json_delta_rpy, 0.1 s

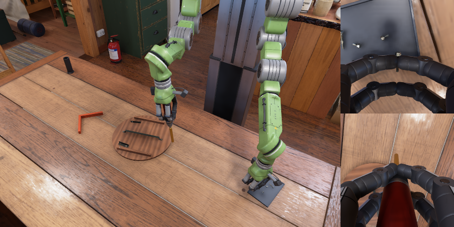R 528 -19 1046, -2 13 -99, 97 25 2, 0, tips 19 -5 145, 18 6 145, -18 9 145, -18 -11 146. L 449 364 788, 0 0 -100, 90 -44 0, 0, tips 18 6 130, 18 -6 130, -18 -6 129, -18 6 129. Base. Camera 1107 384 1710, -61 -42 -68, -56 83 0

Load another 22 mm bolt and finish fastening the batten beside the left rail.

{"left": {"position": {"x": 0.5, "y": -4.6, "z": 2.9}, "rotation": {"roll": 0.0, "pitch": 0.0, "yaw": -3.7}}}
